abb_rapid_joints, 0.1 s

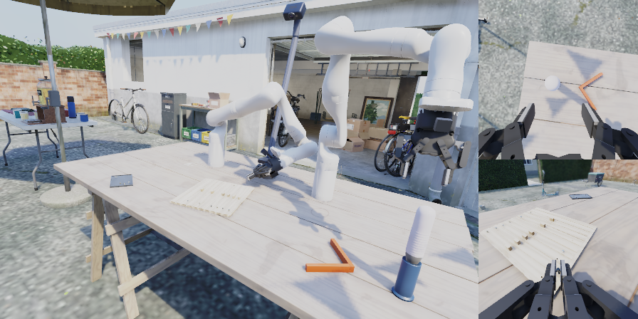R joints 80 69 -31 84 -123 -103 7, 211 37 65, 71 -55 -45, -61 -79 0, 6. L joints -4 32 71 89 -50 75 -106, 460 672 297, 34 5 -94, 14 -99 0, 71. Camera 1170 656 466, -78 -57 -27, -60 80 6
T_ROB_R: MoveAbsJ [79.9,69.1,-30.9,84.2,-122.9,-103.1,6.7], vmax, fine, tool0;
T_ROB_R: g_MoveTo 5.9;
T_ROB_L: MoveAbsJ [-4.0,31.9,71.5,89.4,-49.8,74.8,-105.9], vmax, fine, tool0;
T_ROB_L: g_MoveTo 70.6;

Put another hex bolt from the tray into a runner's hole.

T_ROB_R: MoveAbsJ [81.2,71.1,-30.1,81.4,-122.8,-103.9,7.5], vmax, fine, tool0;
T_ROB_R: g_MoveTo 0.0;
T_ROB_L: MoveAbsJ [-4.1,31.9,71.5,89.4,-49.8,74.8,-105.9], vmax, fine, tool0;
